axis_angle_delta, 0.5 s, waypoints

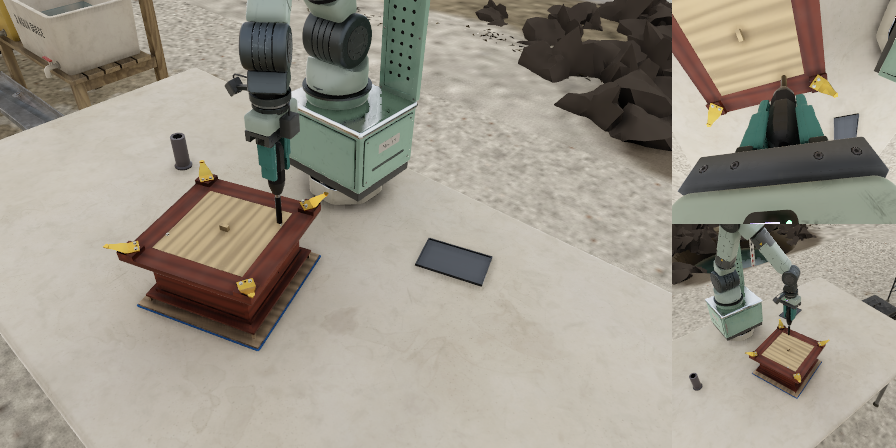R 340 132 1038, 0 -1 -100, -97 -26 0, 32. Camera 862 762 1583, -56 -52 -64, -68 73 0

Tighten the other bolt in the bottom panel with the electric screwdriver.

position: 0.0 0.0 -0.4; rotation: 0.98 0.19 -0.07 0.3; gripper: 0.0
